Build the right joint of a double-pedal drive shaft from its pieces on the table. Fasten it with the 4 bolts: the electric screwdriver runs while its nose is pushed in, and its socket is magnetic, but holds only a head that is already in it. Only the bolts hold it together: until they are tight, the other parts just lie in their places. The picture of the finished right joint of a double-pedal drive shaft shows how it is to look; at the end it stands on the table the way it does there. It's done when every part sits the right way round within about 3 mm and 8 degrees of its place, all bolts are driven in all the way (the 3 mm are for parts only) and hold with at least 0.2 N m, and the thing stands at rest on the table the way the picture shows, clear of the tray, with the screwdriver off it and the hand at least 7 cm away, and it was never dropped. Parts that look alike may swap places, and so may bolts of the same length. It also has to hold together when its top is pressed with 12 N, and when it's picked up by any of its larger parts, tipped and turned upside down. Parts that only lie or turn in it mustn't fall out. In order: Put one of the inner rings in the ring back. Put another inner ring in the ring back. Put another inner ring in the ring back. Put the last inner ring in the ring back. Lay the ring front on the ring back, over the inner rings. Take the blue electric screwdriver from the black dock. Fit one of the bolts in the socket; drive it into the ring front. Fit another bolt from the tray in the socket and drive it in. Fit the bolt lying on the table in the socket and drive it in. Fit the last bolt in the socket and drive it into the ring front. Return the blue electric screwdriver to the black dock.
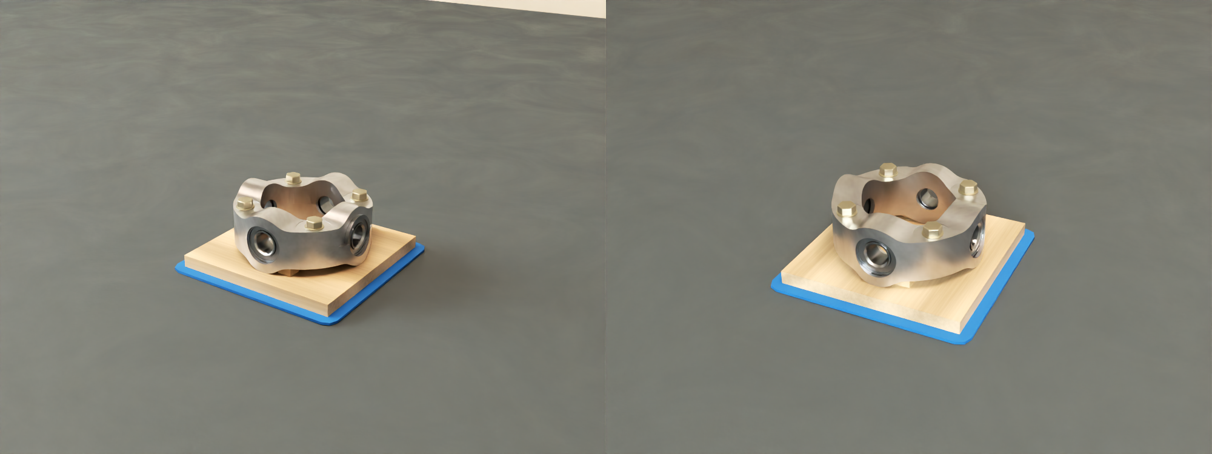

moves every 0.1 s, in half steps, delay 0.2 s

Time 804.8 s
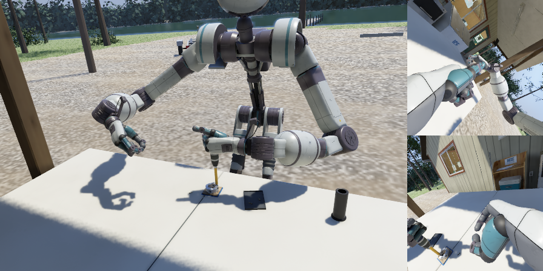C523 R430617505576564492489501401000t524543634i527574636m509555593e404604646 L491613520453501588588493547000t584382598i532456578m507456575e639639535

L502506500
hold
hold
hold
L500506498
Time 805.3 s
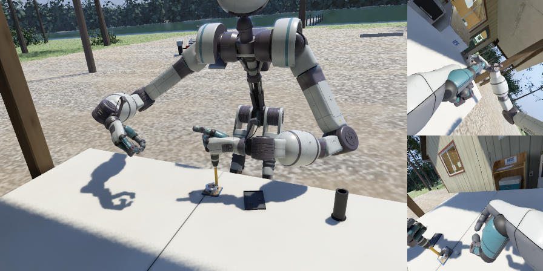C523 R430617505576564492489501401000t524543634i527574636m509555593e404604646 L491613520453501588588493547000t584382598i532456578m507456575e639639535

hold
hold
L502506498
hold
hold
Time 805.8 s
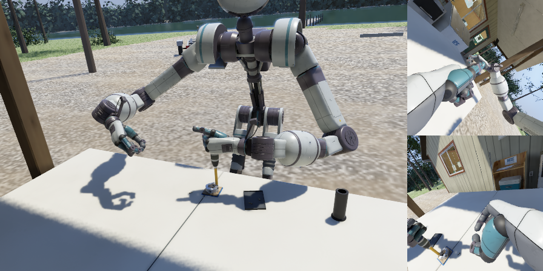C523 R430617505576564492489501401000t524543634i527574636m509555593e404604646 L491613520453501588588493547000t584382598i532456578m507456575e639639535

L500506498
hold
L500506498
hold
hold
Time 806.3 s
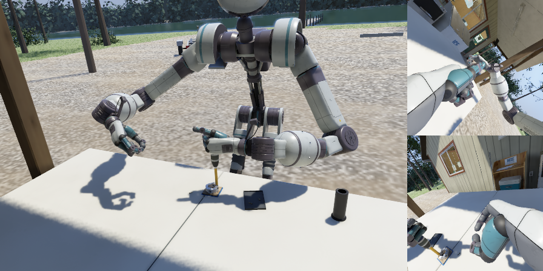C523 R430617505576564492489501401000t524543634i527574636m509555593e404604646 L491613520453501588588493547000t584382598i532456578m507456575e639639535

hold
hold
hold
hold
hold
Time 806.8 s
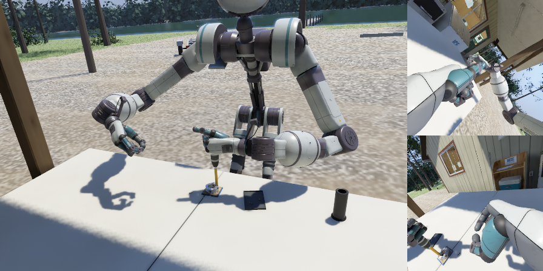C523 R430617505576564492489501401000t524543634i527574636m509555593e404604646 L491613520453501588588493547000t584382598i532456578m507456575e639639536

L500506500
hold
hold
hold
hold
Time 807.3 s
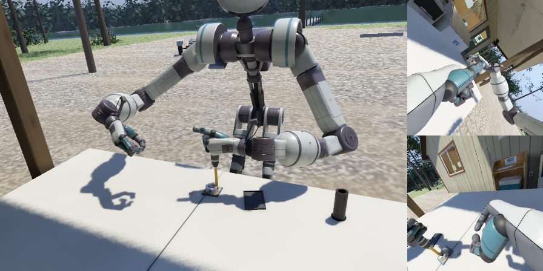C523 R430617505576564492489501401000t524543634i527574636m509555593e404604646 L491613520452501588588493547000t584382598i532456578m507456575e639639536

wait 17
L500502498
L500498498
L497500507500500498500
L489508520491500493500
L482516529482500491500
L479522536478500489500e503486477
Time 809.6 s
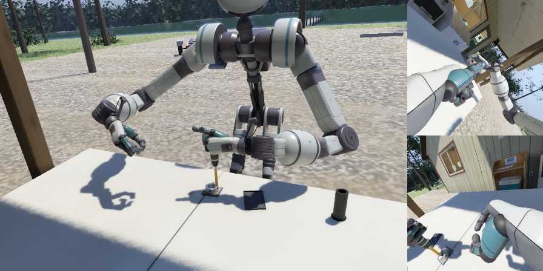C523 R430617505576564492489501401000t524543634i527574636m509555593e404604646 L490613521453505588588492548000t584382598i532456578m507456575e639638534

L479524537476500487500
L479526537476500487500
L481526533478500487500
L484526529482500489500
L489518520487500494500
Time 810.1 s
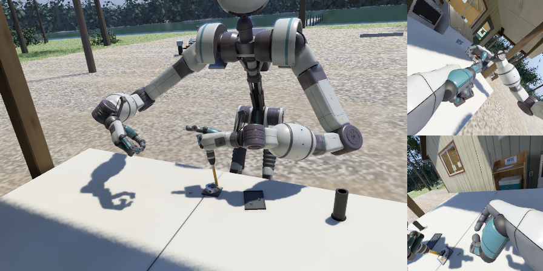C523 R430617505576564492489501401000t524543634i527574636m509555593e404604646 L485620530454527585587493549000t584382598i532456578m507456575e639635529

L496504511
L499494504
L498488502
L497480507
L496474511
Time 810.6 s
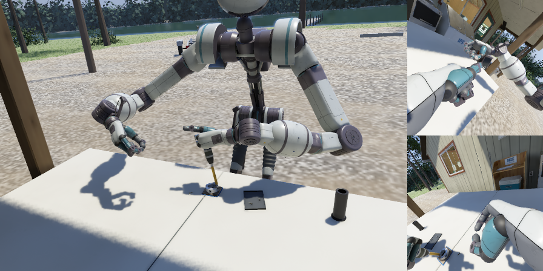C523 R430617504576564492489501401000t524543634i527574636m509555593e404604646 L483621534456535582586493550000t584382598i532456578m507456575e638635527

L496476511
hold
hold
hold
hold
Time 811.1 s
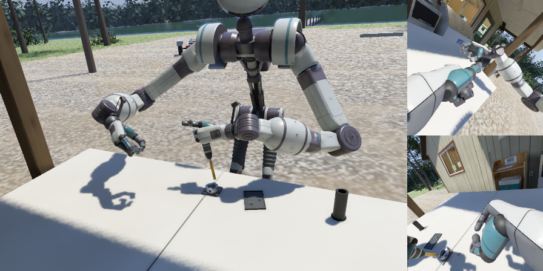C523 R430617505576564492489501401000t524543634i527574636m509555593e404604646 L482617536456535583587493550000t584382598i532456578m507456575e636635526

hold
L500498500
L500498500498500498500
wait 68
L500490500
L500470498500500500500
L499448492502500502500
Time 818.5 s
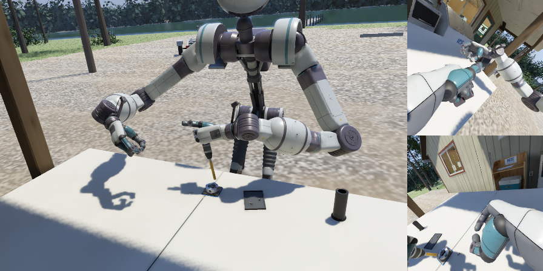C523 R430617505576564492489501401000t524543634i527574636m509555593e404604646 L482617536456535583587493550000t584382598i532456578m507456575e636635525

L495430481505500503500
R510502497501502504500t500501500i500499500 L487416470507500503500
R529506490501502510500 L480408459507500503500
R552510480502502516500 L475408453507502505500
R575512473503502520500 L472410450507502505500
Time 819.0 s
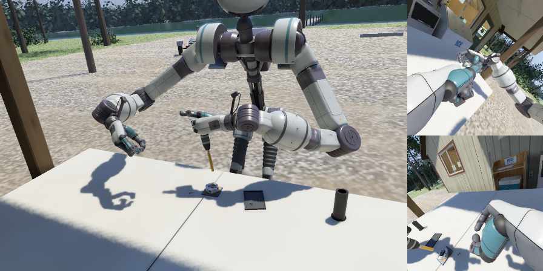C523 R431618504575566492488501401000t524543634i527573636m509555593e404604646 L480600531454529584587492550000t584382598i532456578m507456575e629631517

R591516470504504524500 L472414448509500505500
R597518471504504528500 L472416446509498505500
R597522473504506528500 L471418442509498505500
R601524473504510526500 L471416440509500507500
R601526473504512524500 L471418440511500506500
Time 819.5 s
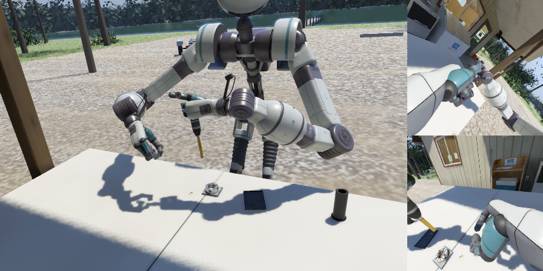C523 R452623497560580493486502401000t524544634i527573636m509555593e405606636 L472576517454520586587492548000t584382598i532456578m507456575e614625505

R597530473505512521500 L472418437511498504500
R595532476505514521500 L472420437511498504500
R597536475505516519500 L475424441509498507500
R597540473505518518500 L478434449509498507500
R595544474504520516500 L483442454507498505500
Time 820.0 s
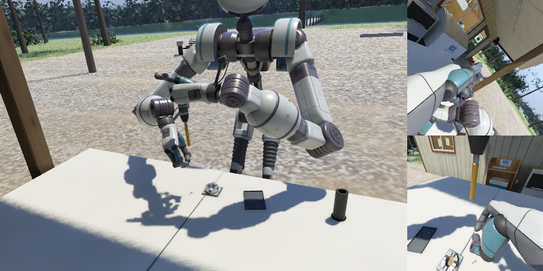C523 R478631490541591491474503404000t524544634i527573636m509555593e416619618 L464554500453507588588492547000t584382598i532456578m507456575e599616496

R593546476506522513500 L486454462507498503500
R592548478506524513500e581546431 L488464472
R589550476506524511500 L489478483502500502500
R589550476503528510500 L495490493
R588550477505532507500
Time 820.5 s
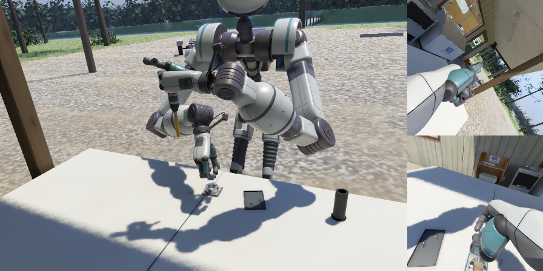C523 R500642483529595489456503410000t524544634i527573636m509555593e433630603 L460542490453500588588492547000t584382598i532456578m507456575e592611493

R586550477505534505500e605536448 L502498502
R578550478503532506500
R562546485503526504500
R543540490503516504500
R521536495e523506494
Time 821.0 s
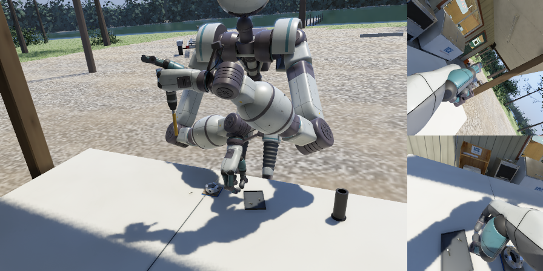C523 R522655476521597485433503426000t524544634i527573636m509555593e460640589 L460540489453499588588492547000t584382598i532456578m507456575e591611493

R508528497
R500514500
R500504502
hold
hold
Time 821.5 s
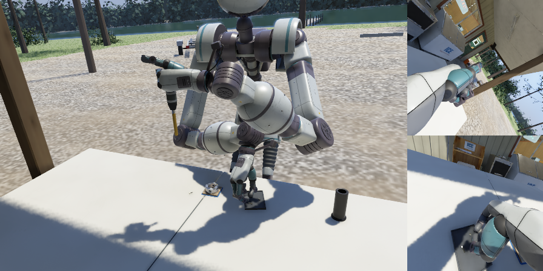C523 R528663475518597485427503431000t524544634i527573636m509555593e467643587 L460540489453499588588492547000t584382598i532456578m507456575e591611493

hold
hold
R500500500
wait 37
R507502493
R514506486500500498500
R514510488
R507512495
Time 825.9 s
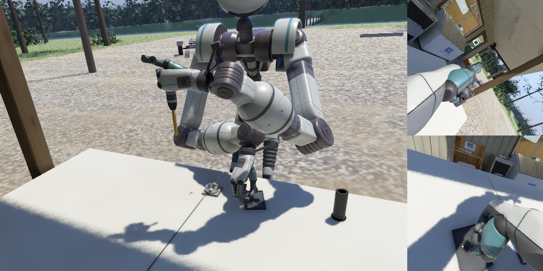C523 R529663474518597485428503431000t524544634i527573636m509555593e468643587 L460540489453499588588492547000t584382598i532456578m507456575e591611493

R500512500
R498512500
R498510500
R498506500500498500500
R500502502500488502500e478492501
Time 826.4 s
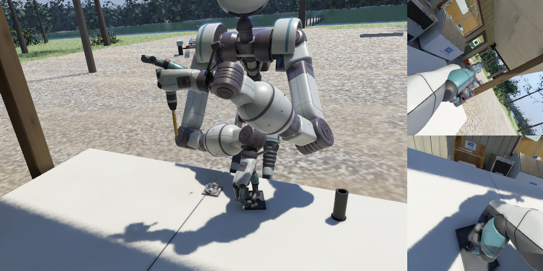C523 R530666472519597485428503431000t524544634i527573636m509555593e470643587 L460540489453499588588492547000t584382598i532456578m507456575e591611493

R503500504500474502500
R503500508500466502500
R503502510502466502500
R497498507500476500500
R488500504498490500500
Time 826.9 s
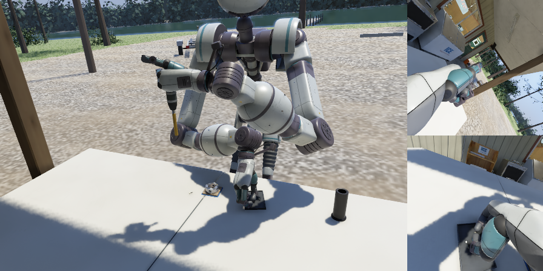C523 R531667474519598490444502417000t524544634i527573636m509555593e462641588 L460540489453499588588492547000t584382598i532456578m507456575e591611493

R490502503
hold
hold
Rt500499500
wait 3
Rt501499500
hold
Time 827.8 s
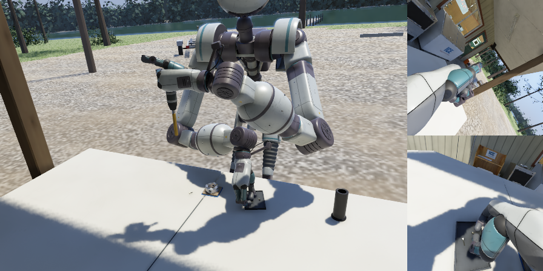C523 R529667475520598490448502415000t525544633i527573636m509555593e459640589 L460540489453499588588492547000t584382598i532456578m507456575e591611493

hold
hold
Rt500501500
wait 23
R498500500
R500500500500494500500
R500500502500486502500e479488495
R500502502500486502500t499500500
R502508500500492500500 L500498500
R502510500
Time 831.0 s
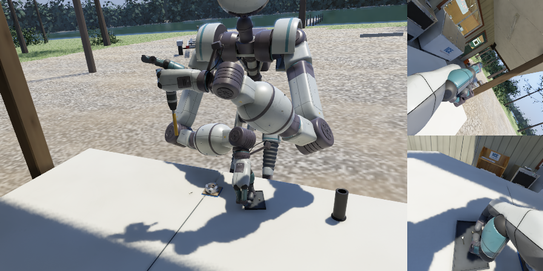C523 R529667475519598492454501411000t525544633i527573636m509555593e456638589 L460540489453499588588492547000t584382598i532456578m507456575e591611493

Rt500499501
Rt500499501
Rt500501500i500498499m500500499
Rt501503499i501496498m500499496
Rt501504499
Rm500500496
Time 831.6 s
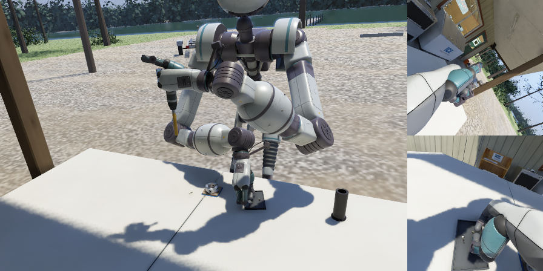C523 R529668475520598491455501410000t524545632i527572635m509555593e455638589 L460540489453499588588492547000t584382598i532456578m507456575e591611493

Ri500498500m500500496
Rm500500496
Rt500501500m500500496
Rt500502500i500499500m500500496
Rm500500496
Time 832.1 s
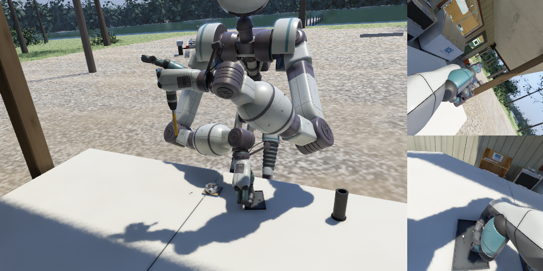C523 R529668475520598492455501410000t525549631i528568633m509554586e455639589 L460540489453499588588492547000t584382598i532456578m507456575e591611493

R500502500i500499500m500500496
R500498500m500501497
R500496500i500498500
R500496500m500501499
Rt500502500m500501499
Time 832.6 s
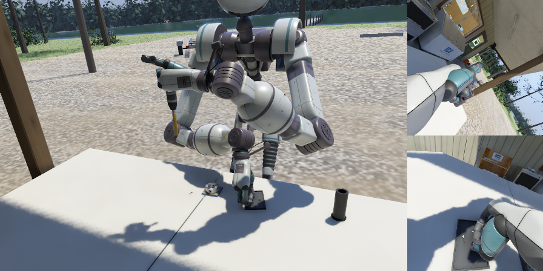C523 R529668475520598492455501411000t525550631i528567633m509555580e456639589 L460540489453499588588492547000t584382598i532456578m507456575e591611493

hold
Ri500498499
Rt500503499
hold
Ri500497499
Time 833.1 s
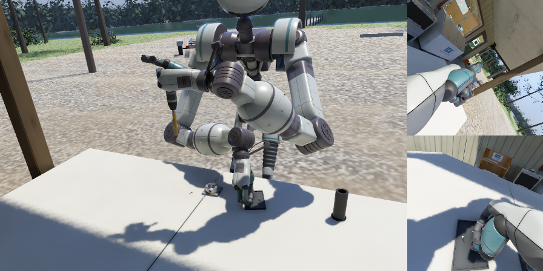C523 R529667475520598492455501411000t525550632i528567634m509556579e456639589 L460540489453499588588492547000t584382598i532456578m507456575e591611493

hold
hold
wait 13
R500498500
R500492500t500502499i500498499
R500486498i500499500m500500501
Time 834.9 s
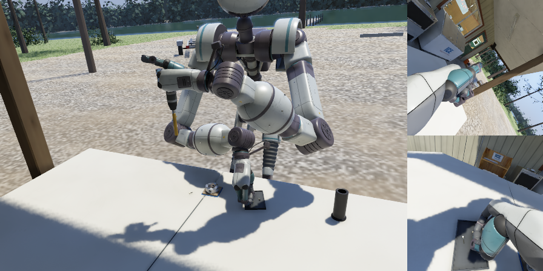C523 R529667475520598492455501411000t525550632i528566634m509556578e456639589 L460540489453499588588492547000t584382598i532456578m507456575e591611493

R500480500t500501500m500499502
R500476500m500499503
R500484500m500499504
R502494500
Rm500500503
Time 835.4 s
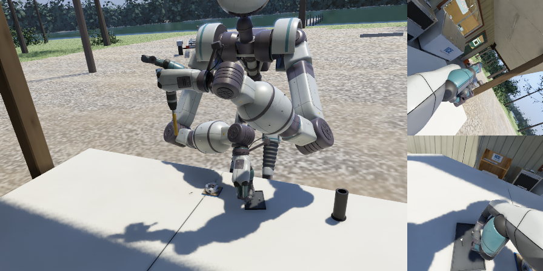C523 R529663475520598492455501411000t525550632i528566635m509555581e455638588 L460540489453499588588492547000t584382598i532456578m507456575e591611493

Rm500500502
Rm500500502
Rm500500502
hold
hold
hold
hold
hold
Rm500500501
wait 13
Ri500500501
hold
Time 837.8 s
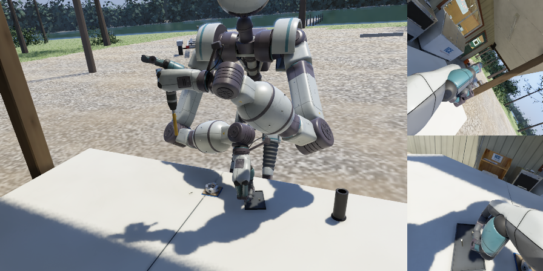C523 R529663475520598492455501411000t525550632i528566635m509555587e456638588 L460540489453499588588492547000t584382598i532456578m507456575e591611493

hold
Ri500499499
hold
hold
hold
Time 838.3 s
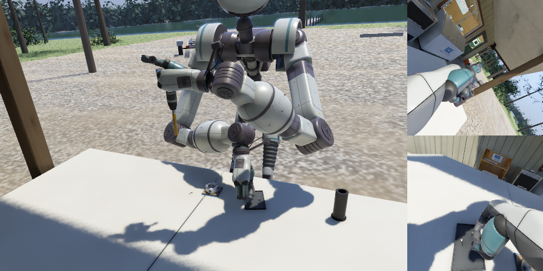C523 R529663475520598492455501411000t525550633i528567636m509555587e456638588 L460540489453499588588492547000t584382598i532456578m507456575e591611493

hold
hold
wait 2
R496488503499498496500 L491496505
R490470503496494488500e473492512 L476492514
R477460506493490481500 L453486525
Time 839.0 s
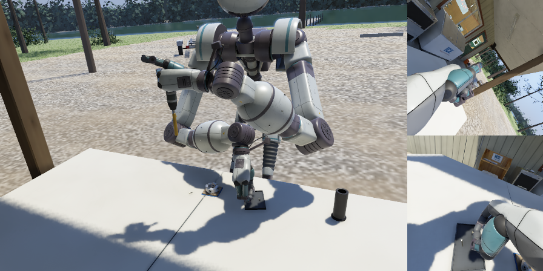C523 R529662475520598492456502410000t525550633i528567635m509555587e455638588 L460540489453499588588492547000t584382598i532456578m507456575e591611493

R459460510490486475500 L436484534
R448460516490484471500 L425490540
R442458517487484468500e423480568 L421498540e448488502
R440458515487484466500 L428504535m501496494
R437458511489484465500 L440510529e466490501
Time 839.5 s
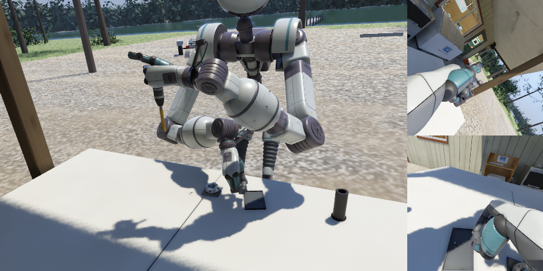C523 R521652477540591488466502406000t525550633i528567635m509555587e440634600 L444538497453499588588492546000t584382598i532456578m507456575e578608492

R437462510491482467500 L455510523e488480490
R437466511493482467500 L468506517e500478486
R439468513495484464500 L483504507
R439468511495484464500 L492500503
R439472509495484464500
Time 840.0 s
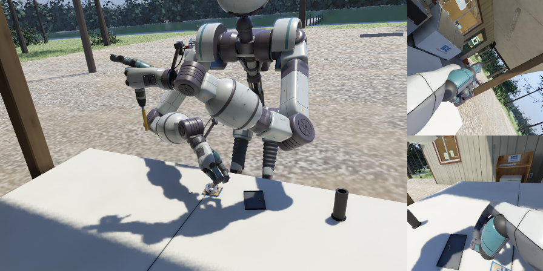C523 R506641480566574489482502402000t525550633i528567635m509555587e422624614 L431540504453499588588492546000t584382598i532456578m507456575e573605491

R438476505495484464500
R436480504497484464500 L502500500
R434480504499484464500
R432482508501482464500
R435482510501482465500
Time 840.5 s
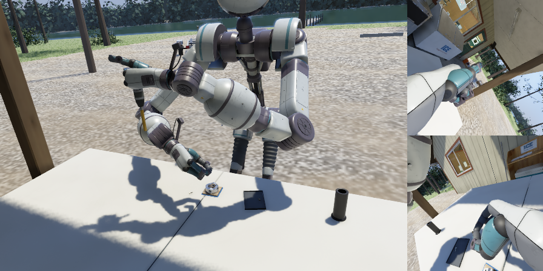C523 R491633483587550498497501400000t525550633i528566635m509555587e416619621 L431540504453499588588492547000t584382598i532456578m507456575e572605491

R439482509501482465500
R441484509503482465500
R445488510505482465500
R451490509507482467500
R453494507507482467500
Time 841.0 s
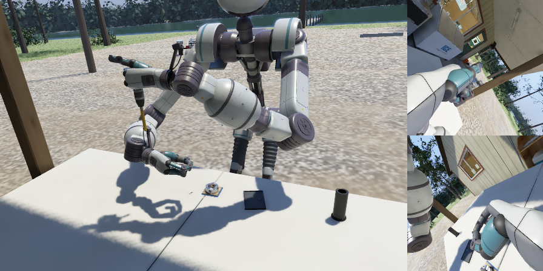C523 R475627486597520513513501401000t525550633i528566635m509555587e421624618 L431540504453499588588492547000t584382598i532456578m507456575e572605491

R449494508507482467500
R453496507506484471500
R462496506505486477500
R479496505504490485500
R492500503
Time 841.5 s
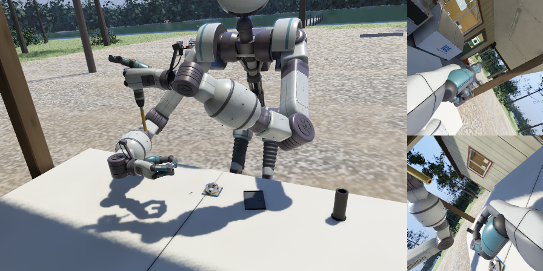C523 R461623489596491527527500404000t525550633i528566635m509555587e426626609 L431540504453499588588492547000t584382598i532456578m507456575e572605491

hold
hold
R500500500
hold
hold
hold
